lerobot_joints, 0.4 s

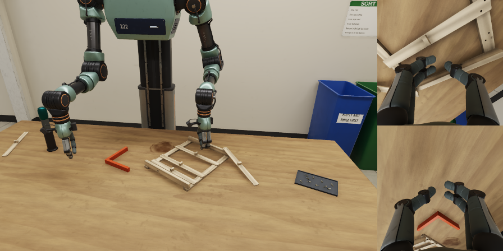R joints 9 -1 80 0 -90 155, 458 -228 69, -3 1 -100, -90 -43 2, 16, tips 0 -17 145, 12 16 147, -12 16 147. L joints -27 16 107 14 -79 31, 263 308 44, 0 1 -100, -90 -44 -1, 16, tips 0 17 146, 12 -16 146, -12 -16 147. Torso joints 864. Base. Camera 1240 361 605, -90 -11 -43, -13 99 1
{"right_j1.pos": 8.9, "right_j2.pos": -1.0, "right_j3.pos": 79.8, "right_j4.pos": 0.1, "right_j5.pos": -90.4, "right_j6.pos": 154.7, "right_grip.pos": 13, "right_thumb_x.pos": 0.0, "right_thumb_y.pos": -17.2, "right_thumb_z.pos": 145.2, "right_index_x.pos": 11.5, "right_index_y.pos": 16.4, "right_index_z.pos": 146.6, "right_middle_x.pos": -11.5, "right_middle_y.pos": 15.7, "right_middle_z.pos": 146.8, "left_j1.pos": -27.1, "left_j2.pos": 15.6, "left_j3.pos": 107.2, "left_j4.pos": 13.6, "left_j5.pos": -79.5, "left_j6.pos": 30.8, "left_grip.pos": 13, "left_thumb_x.pos": 0.0, "left_thumb_y.pos": 17.2, "left_thumb_z.pos": 145.6, "left_index_x.pos": 11.5, "left_index_y.pos": -16.0, "left_index_z.pos": 146.2, "left_middle_x.pos": -11.5, "left_middle_y.pos": -15.7, "left_middle_z.pos": 146.6, "t1.pos": 863.9, "forward.pos": 0.0, "left.pos": 0.0, "turn_left.pos": 0.0}

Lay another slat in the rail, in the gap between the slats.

{"right_j1.pos": 8.9, "right_j2.pos": -0.9, "right_j3.pos": 79.8, "right_j4.pos": 0.1, "right_j5.pos": -90.4, "right_j6.pos": 154.7, "right_grip.pos": 13, "right_thumb_x.pos": 0.0, "right_thumb_y.pos": -18.1, "right_thumb_z.pos": 145.5, "right_index_x.pos": 11.5, "right_index_y.pos": 15.7, "right_index_z.pos": 147.1, "right_middle_x.pos": -11.5, "right_middle_y.pos": 16.1, "right_middle_z.pos": 146.9, "left_j1.pos": -28.0, "left_j2.pos": 16.9, "left_j3.pos": 111.5, "left_j4.pos": 14.6, "left_j5.pos": -82.6, "left_j6.pos": 32.3, "left_grip.pos": 13, "left_thumb_x.pos": 0.0, "left_thumb_y.pos": 17.3, "left_thumb_z.pos": 145.6, "left_index_x.pos": 11.5, "left_index_y.pos": -16.1, "left_index_z.pos": 146.1, "left_middle_x.pos": -11.5, "left_middle_y.pos": -15.9, "left_middle_z.pos": 146.6, "t1.pos": 863.9, "forward.pos": 0.0, "left.pos": 0.3, "turn_left.pos": 0.0}
